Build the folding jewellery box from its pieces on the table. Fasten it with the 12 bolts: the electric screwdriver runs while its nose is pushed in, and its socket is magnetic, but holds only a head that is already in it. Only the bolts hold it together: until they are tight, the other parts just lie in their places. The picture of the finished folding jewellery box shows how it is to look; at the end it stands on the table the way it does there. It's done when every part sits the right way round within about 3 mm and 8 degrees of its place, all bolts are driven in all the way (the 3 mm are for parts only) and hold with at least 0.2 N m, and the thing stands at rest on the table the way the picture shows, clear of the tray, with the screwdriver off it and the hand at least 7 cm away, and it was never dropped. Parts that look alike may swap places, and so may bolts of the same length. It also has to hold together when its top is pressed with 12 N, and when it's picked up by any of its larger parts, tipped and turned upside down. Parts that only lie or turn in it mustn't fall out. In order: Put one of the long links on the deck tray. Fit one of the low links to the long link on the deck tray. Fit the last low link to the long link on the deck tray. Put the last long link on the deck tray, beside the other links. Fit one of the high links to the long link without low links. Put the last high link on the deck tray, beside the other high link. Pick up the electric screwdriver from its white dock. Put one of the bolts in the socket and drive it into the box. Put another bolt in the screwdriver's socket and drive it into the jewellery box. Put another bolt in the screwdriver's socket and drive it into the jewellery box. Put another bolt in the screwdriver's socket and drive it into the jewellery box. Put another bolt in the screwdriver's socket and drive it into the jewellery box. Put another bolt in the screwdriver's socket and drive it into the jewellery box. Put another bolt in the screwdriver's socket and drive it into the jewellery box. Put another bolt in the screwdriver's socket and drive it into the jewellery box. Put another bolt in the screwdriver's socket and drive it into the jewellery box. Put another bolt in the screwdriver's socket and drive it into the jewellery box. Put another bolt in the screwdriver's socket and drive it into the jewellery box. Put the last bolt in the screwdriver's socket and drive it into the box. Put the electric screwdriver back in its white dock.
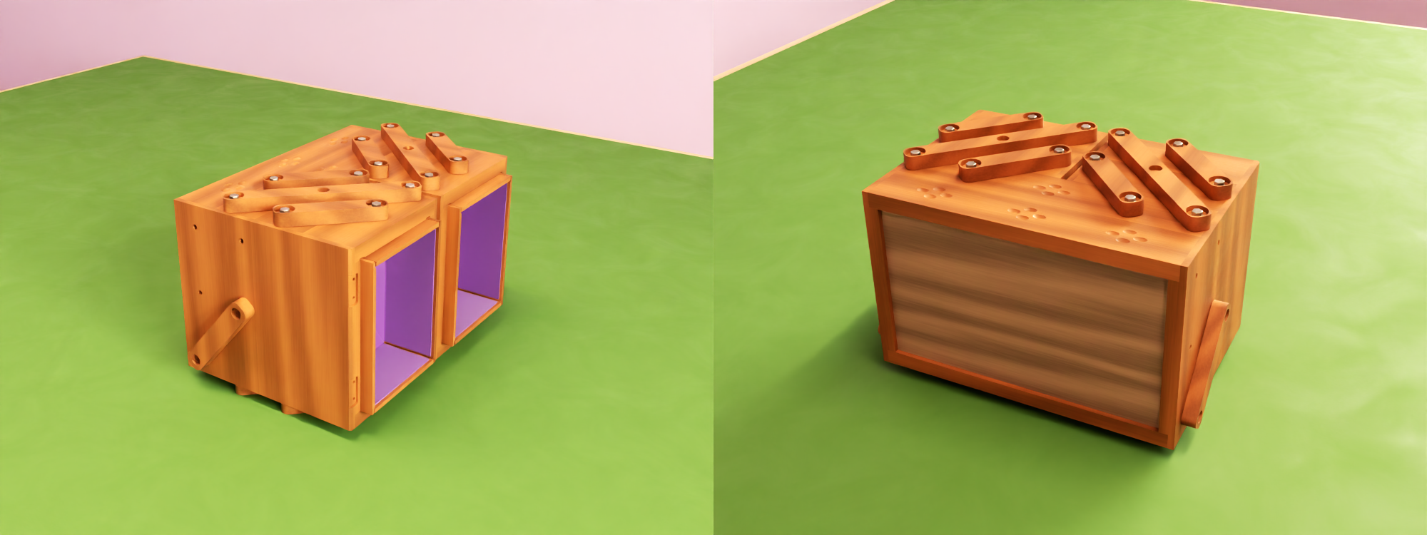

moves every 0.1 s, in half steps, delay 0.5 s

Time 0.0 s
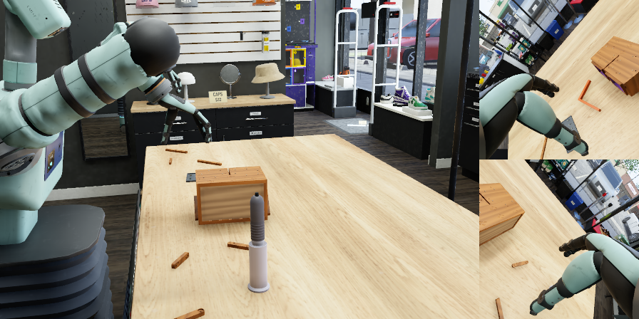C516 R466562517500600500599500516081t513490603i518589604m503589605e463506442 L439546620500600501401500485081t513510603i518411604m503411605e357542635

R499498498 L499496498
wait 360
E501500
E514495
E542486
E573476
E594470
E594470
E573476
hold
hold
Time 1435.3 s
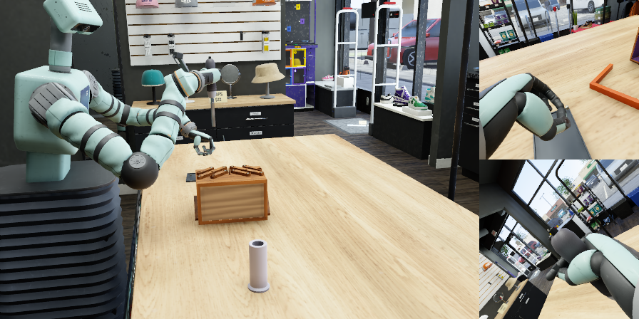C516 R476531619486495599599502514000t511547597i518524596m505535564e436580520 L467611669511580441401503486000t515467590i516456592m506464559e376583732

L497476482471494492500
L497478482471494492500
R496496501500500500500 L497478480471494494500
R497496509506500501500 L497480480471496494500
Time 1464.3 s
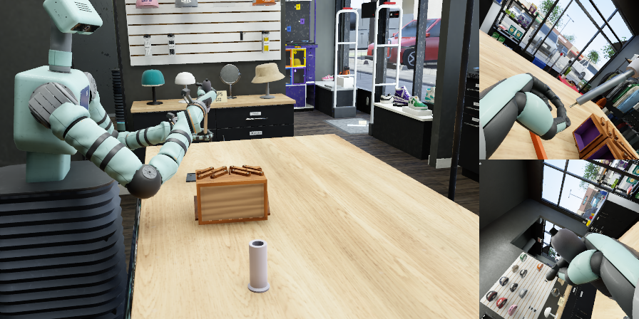C516 R467543644465454582593496538000t511548597i518524596m505536564e434593538 L468593652533508406406501467000t515466590i516457592m506464559e366605715

R508498432484522504500 L475508536531508503500t503484489i501514489m500500498
R514504415482524503500 L474510542533508503500t503487492i501512491m500500499
R516506407482522501500 L474512544535508505500t502494497i501505497m500500503
R514506403482520501500e479482414 L474516542535508505500t501503500i499495500m500500505
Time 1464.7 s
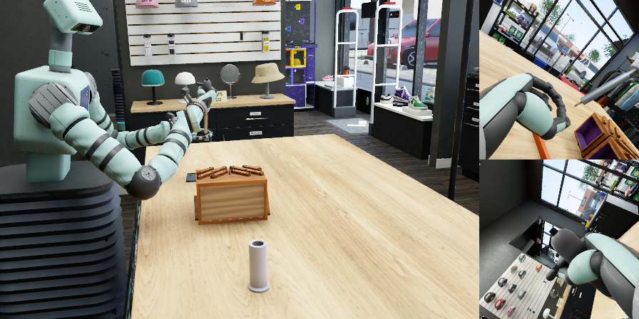C516 R468542642468455583594498535000t511548597i518524596m505536564e432595538 L467594654533512406406501467000t515465590i519458591m506463558e365604717

R510508403480518501500 L475520538535508505500t501502501i499496501m500500505
R510510405480516499500 L477524536535508507500t501505501i498494501m500500504
R509508408481516497500 L479530534535508507500t500504501
R510508407481518497500 L480538529535508507500i499497500
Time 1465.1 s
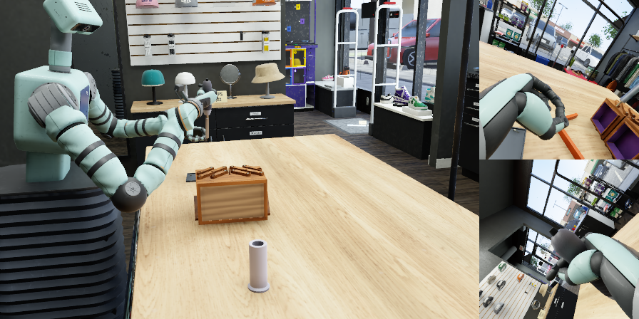C516 R472544625484466593598504519000t511548597i518524596m505536564e424600528 L462597664527536411404506474000t514464590i517458591m506463557e362590730

R512508407481518497500 L482540529535508507500
R512508415483516496500 L484544527535508507500
R509510428485514496500 L483548523536508509500
R505516453491510497500 L485552520536508509500
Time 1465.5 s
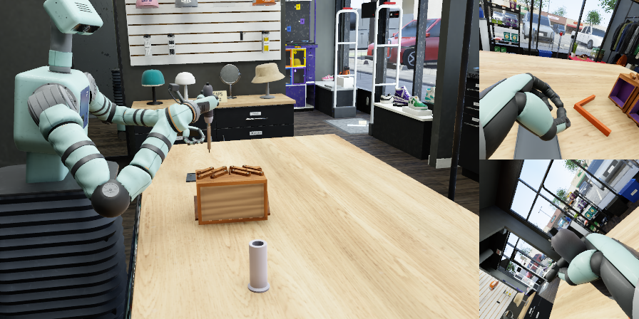C516 R475547604497480598600505504000t511548597i518524596m505536564e417593508 L457605672519560422402507481000t515468590i516452592m506463562e360578738

R501520480496504499500 L487554520535508507500
R499514494 L489554518533508507500
L492546513529506508500
L493532507521504505500
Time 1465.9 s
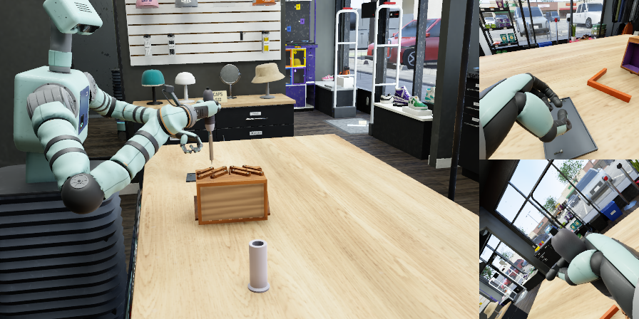C516 R478550586509493599600503491000t511548597i518524596m505536564e407583493 L453616679511579440401506489000t514470591i515451592m506463563e361574739

L493520505514504502500
L494510503509502503500
hold
hold
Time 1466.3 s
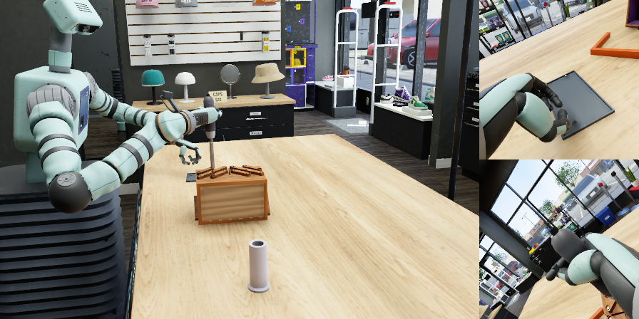C516 R479554583510494599599502490000t511548597i518524596m505536564e404583491 L451628683504592461400502496000t514470591i515451592m506463563e363577738

hold
hold
hold
hold
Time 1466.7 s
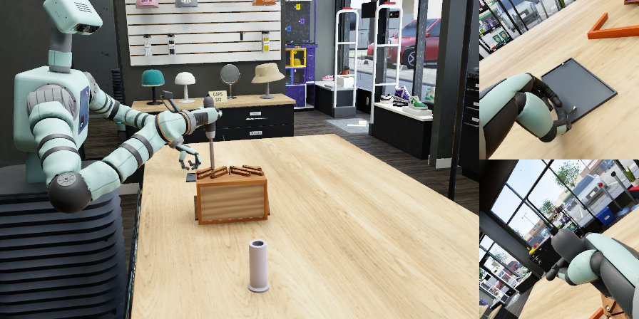C516 R479554583511494599599502490000t511548597i518524596m505536564e404583491 L450632684501594467400501498000t514470591i515451592m506463563e364578738

hold
hold
hold
hold
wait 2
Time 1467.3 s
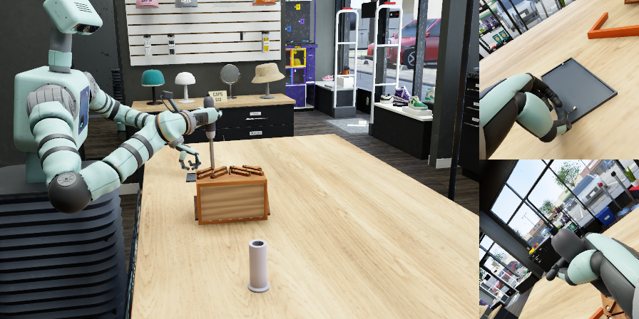C516 R479554583510494599599502490000t511548597i518524596m505536564e404583491 L450632684501594467400501498000t514470591i515451592m506463563e364578738

hold
hold
hold
hold
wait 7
